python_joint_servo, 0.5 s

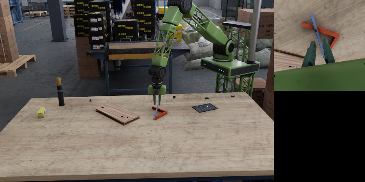R joints -17 52 105 0 23 -36, 820 234 56, 0 -1 -100, -80 59 0, 22. Torso joints 700. Base. Camera 1671 1748 845, -39 -84 -37, -90 43 -3
arm.servo_j([-0.298, 0.915, 1.829, -0.002, 0.394, -0.626])
arm.gripper.move(0.022)
torso.move(0.700)
base.move(0.000, 0.000, 0.000)

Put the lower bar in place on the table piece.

arm.servo_j([-0.299, 0.939, 1.828, -0.003, 0.370, -0.624])
